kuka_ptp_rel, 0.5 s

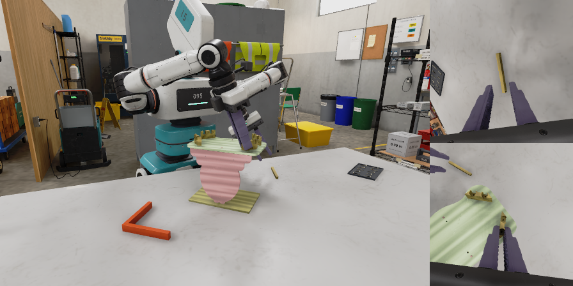R joints 106 26 -87 53 -68 91 -44, 613 -149 200, 9 37 -92, 97 -26 -1, 9. L joints 113 12 -109 107 -92 97 51, 451 109 74, 34 43 -84, -53 -65 -54, 33. Torso joints 206. Base. Camera 1147 -659 409, -77 58 -27, 60 80 0

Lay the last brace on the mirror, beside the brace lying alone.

R: PTP_REL {A1 -0.58, A2 0.20, A3 -0.08, A4 0.51, A5 -0.18, A6 -0.62, A7 0.06}
R: GRIP(0.3)
L: PTP_REL {A1 -0.04, A2 -0.02, A3 -0.02, A4 -0.11, A5 -0.01, A6 -0.02, A7 -0.09}
